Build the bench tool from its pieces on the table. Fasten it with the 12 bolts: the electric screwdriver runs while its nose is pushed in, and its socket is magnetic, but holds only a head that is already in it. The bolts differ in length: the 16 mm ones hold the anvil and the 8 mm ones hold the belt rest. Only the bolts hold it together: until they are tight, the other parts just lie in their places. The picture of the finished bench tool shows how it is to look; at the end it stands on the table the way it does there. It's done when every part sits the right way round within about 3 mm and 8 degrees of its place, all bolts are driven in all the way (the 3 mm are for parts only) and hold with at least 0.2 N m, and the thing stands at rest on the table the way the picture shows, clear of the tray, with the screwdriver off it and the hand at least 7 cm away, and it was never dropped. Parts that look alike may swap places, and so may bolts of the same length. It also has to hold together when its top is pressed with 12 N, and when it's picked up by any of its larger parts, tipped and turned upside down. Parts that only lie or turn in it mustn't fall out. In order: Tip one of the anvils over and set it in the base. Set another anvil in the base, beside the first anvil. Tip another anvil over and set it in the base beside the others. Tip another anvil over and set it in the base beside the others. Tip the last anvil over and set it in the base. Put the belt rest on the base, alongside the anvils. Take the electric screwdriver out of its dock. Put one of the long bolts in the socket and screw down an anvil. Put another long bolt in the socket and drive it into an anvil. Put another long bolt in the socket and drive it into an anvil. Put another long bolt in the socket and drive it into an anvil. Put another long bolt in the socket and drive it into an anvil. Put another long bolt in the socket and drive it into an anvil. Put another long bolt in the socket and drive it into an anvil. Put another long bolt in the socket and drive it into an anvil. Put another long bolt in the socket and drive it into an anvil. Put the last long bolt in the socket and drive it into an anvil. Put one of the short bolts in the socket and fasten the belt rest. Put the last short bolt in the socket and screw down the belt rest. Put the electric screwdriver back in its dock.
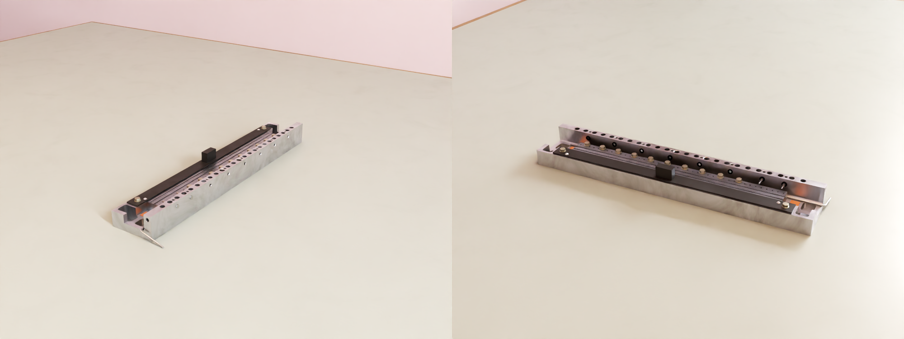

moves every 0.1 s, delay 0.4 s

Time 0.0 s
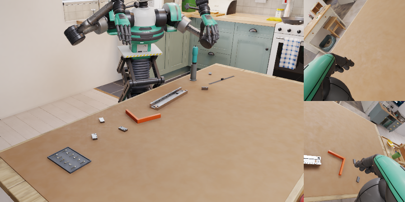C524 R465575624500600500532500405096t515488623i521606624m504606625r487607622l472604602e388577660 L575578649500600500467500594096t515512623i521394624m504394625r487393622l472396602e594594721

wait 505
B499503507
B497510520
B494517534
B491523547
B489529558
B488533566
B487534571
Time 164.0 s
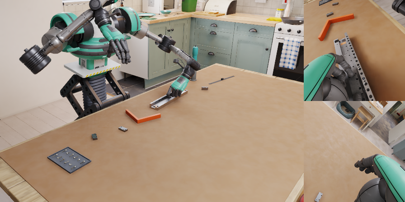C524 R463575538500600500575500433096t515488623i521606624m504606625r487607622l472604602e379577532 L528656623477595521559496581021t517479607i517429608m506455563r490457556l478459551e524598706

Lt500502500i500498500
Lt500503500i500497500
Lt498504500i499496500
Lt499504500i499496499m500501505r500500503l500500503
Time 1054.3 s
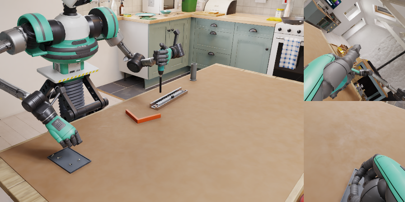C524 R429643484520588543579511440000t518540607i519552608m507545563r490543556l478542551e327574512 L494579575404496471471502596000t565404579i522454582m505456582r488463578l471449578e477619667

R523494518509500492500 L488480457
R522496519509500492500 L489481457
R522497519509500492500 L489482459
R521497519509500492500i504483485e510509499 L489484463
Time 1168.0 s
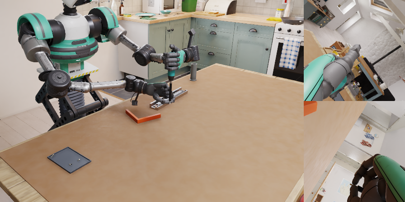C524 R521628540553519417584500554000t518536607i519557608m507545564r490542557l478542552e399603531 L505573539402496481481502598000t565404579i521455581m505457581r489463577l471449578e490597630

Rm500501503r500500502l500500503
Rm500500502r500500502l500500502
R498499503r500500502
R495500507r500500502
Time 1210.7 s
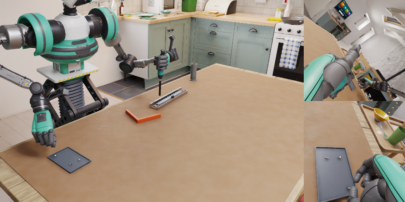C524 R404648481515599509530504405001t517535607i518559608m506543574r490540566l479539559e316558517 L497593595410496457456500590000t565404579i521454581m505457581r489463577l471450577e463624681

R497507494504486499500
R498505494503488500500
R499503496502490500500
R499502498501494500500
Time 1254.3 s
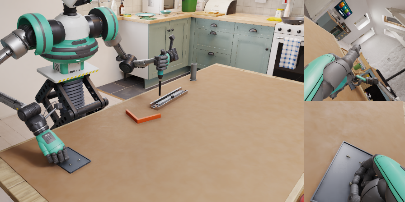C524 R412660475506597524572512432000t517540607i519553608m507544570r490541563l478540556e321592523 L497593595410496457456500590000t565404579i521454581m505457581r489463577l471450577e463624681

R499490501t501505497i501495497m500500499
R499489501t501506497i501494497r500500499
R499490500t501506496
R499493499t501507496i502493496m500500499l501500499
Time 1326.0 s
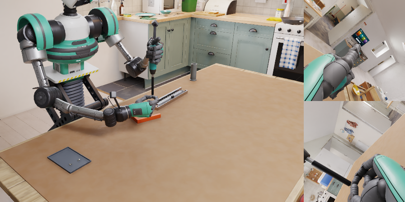C524 R501621542549483585586496450000t518540607i519552608m507545563r490543556l478541551e380625547 L489566529433497426426501567000t565404579i521455580m505457581r489464577l471450577e477619645

hold
hold
hold
hold
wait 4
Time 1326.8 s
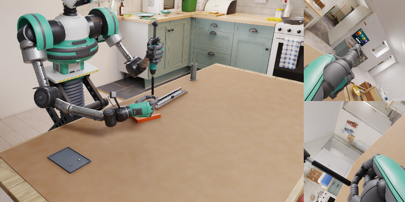C524 R501621542549483585586496450000t518540607i519551608m507545563r490543556l478541551e380625547 L489566529433497426426501567000t565404579i521455580m505457581r489464577l471450577e477619645

hold
hold
hold
L499499501
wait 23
Ri503486492
hold
Rt505518486
hold
hold
hold
hold
hold
hold
hold
hold
hold
hold
hold
hold
R499499500500499500500
R500499500500494500500
R501499500500488500500
R502499500500484500500
R501500499500484500500
R500499499500490500500
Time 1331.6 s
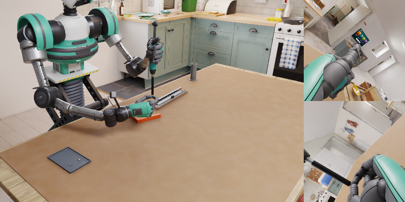C524 R501621542544483588589496455000t518540607i519551608m507545563r490543556l478541551e381625546 L489566530433497426426501567000t565404579i521455580m505457581r489464577l471450577e477619645

hold
R499499501499506500500
R498499501499514500500
R497499501500518500500
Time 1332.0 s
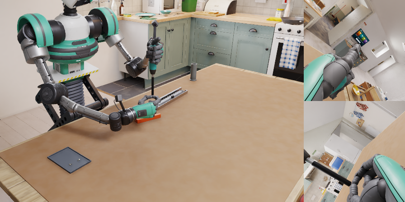C524 R501621542527483595596497472000t519540607i519551608m507545563r490543556l478541551e391618541 L490566529433497426426501567000t565404579i521455580m505457581r489464577l471450577e477619645

R498499501500519500500
R498499501500519500500t503518485
R498499501501519500500
R499499501501515500500
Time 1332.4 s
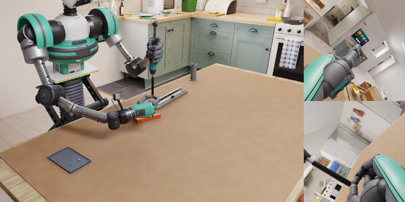C524 R501621542543483589590496456000t519540607i519551608m507545563r490543556l478541551e383624546 L489566529433497426426501567000t565404579i521455580m505457581r489464577l471450577e477619645

R499498501500509500500
R499498501500504500500
Re498500499
R500498500
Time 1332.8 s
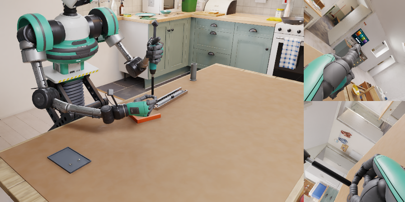C524 R501621541564483575575497434000t519540607i519551609m507545563r490543556l478541551e374629554 L489566530433497426426501567000t565404579i521455580m505457581r489464577l471450577e477619645

hold
hold
hold
hold
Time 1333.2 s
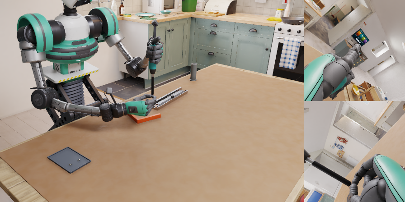C524 R501620541567483572573497432000t519540607i519551609m507545563r490543556l478541551e373630555 L489566529433497426426501567000t565404579i521455580m505457581r489464577l471450577e477619645

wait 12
Ri503486491
hold
hold
hold
Rt502518485
hold
hold
hold
hold
hold
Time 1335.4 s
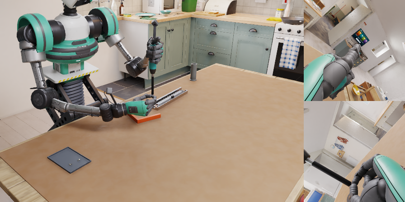C524 R501620541567483573573497432000t519540607i519552609m507545563r490543556l478541551e373630555 L489566529433497426426501567000t565404579i521455580m505457581r489464577l471450577e477619645

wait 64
Ri503486490
hold
hold
hold
hold
hold
hold
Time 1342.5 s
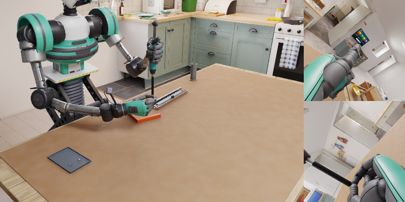C524 R501620541567483572573497432000t518540607i519552609m507545563r490543556l478541551e373630555 L489566529433497426426501567000t565404579i521455580m505457581r489464577l471450577e477619645

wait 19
Rt503517487i503487491
Rt501509494i501493496
Rt500499500i500499500
Ri500501500
Rt501498500i500502500
Rt501498500i500503500
Rt501496500i500504500
Rt500496500i499507500m500499505r500498503l500499503
Rt499498499i499507499m500498507r500498506
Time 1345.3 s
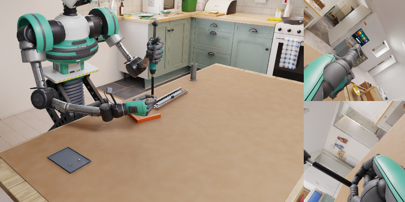C524 R501620541567483573573497432000t517539607i519552609m507545563r490543556l478541551e373630555 L489566529433497426426501567000t565404579i521455580m505457581r489464577l471450577e477619645

Ri499504499m500498507r500499505l501498504
Ri500500499m500500506l501499504
Ri500498500m500500502r500500502l500499504
Rm500500502r500500502l500500503
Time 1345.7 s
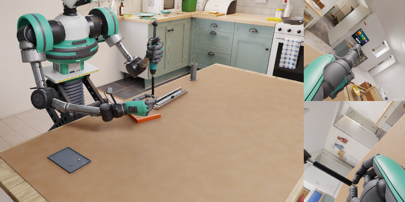C524 R501620541567483572573497432001t518535607i518558609m507544566r490541558l478541553e373630554 L489566529433497426426501567000t565404579i521455580m505457581r489464577l471450577e477619645

R498502499m500501502r500500502
R495504496m500501502r500500502l500500501
R492506492r500500502
R489507489 L499499500501500499500
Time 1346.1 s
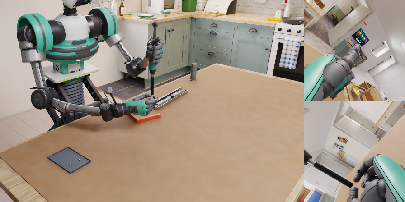C524 R501620541567483573573497432001t517535606i518559608m507543572r490541563l478539558e373630554 L489566529433497426426501567000t565404579i521455580m505457581r489464577l471450577e476619645

R487507486498500501500r500500501 L500501506
R485504485495500504500 L501505515
R480503482491500507500 L503510526
R474504477488500510500e468489468 L504514534
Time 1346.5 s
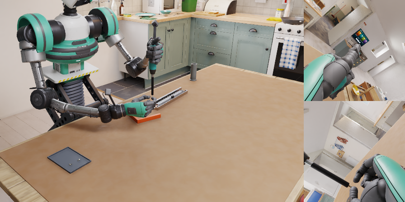C524 R498623538567483572573497432001t517535606i518559608m507544574r490541565l478539559e372630554 L489566529433497426426501567000t565404579i521455580m505457581r489464577l471450577e477619645

R470506475487500512500 L505517539
R469507474486500512500 L507518541
R470508474486499512500 L508518541
R471509473486499512500 L508518542
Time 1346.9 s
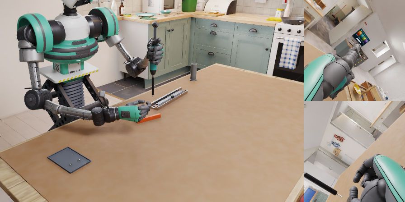C524 R489626530568499573573496432001t517535606i518559608m507544574r490541566l478539559e362628545 L491570540433497426426501567000t565404579i521455580m505457581r489464577l471450577e475622655

R471509472486499512500 L507518543
R470509471486500512500e476475478 L506518544
R469508472486500512500 L505518543
R469508472486499513500 L504518542
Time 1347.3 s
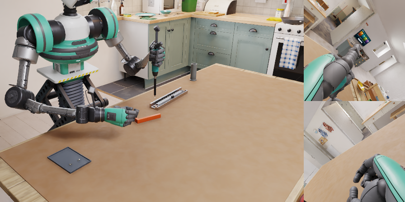C524 R478630519566523571574495433001t517535606i518559608m507544574r490541566l478539559e349619533 L493577555433497425425501567000t565404579i521455580m505457581r489464577l471450577e469624672

R471508473486499513500 L503518540
R472507473486500512500 L504519537
R472508473486500512500 L503519527
R471508472486500513500 L501518513501501500500
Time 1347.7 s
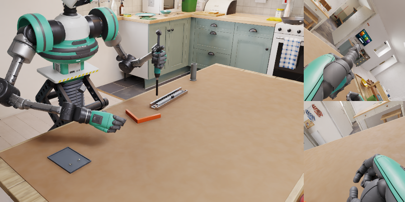C524 R463635505558552563575495434001t517535606i518559608m507544574r490541566l478539559e339609524 L496587576434498425425501566000t565404579i521455580m505457581r489464577l471450577e458625685

R470508472486500513500 L500512503
R471508473486499512500 L500505500
R471510475486499512500
R472511475486500513500
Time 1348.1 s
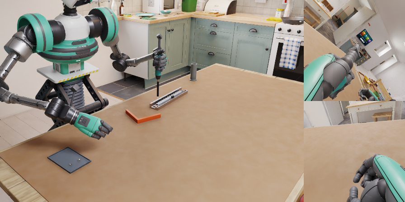C524 R452639494548571551576495435001t517535606i518559608m507544574r490541566l478539559e333600520 L497594587434498425425501566000t565404579i521455580m505457581r489464577l471450577e449625690

R473513476486500513500
R473514476487500512500
R479517482490500508500
R489519489495500504500
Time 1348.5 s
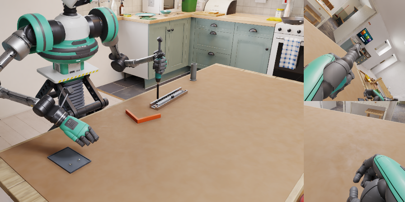C524 R438644482533588534577496437001t517535606i518559608m507544574r490541566l478539559e328592518 L497596587433498426426500567000t565404579i521455580m505457581r489464577l471450577e449626690

R496515495
hold
hold
hold
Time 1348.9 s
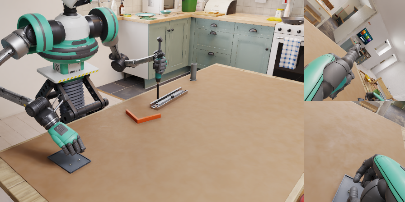C524 R428651472519596519578497437001t517535606i518559608m507544574r490541566l478539559e327591518 L497596587433498426426500567000t565404579i521455580m505457581r489464577l471450577e449626690

hold
hold
hold
hold
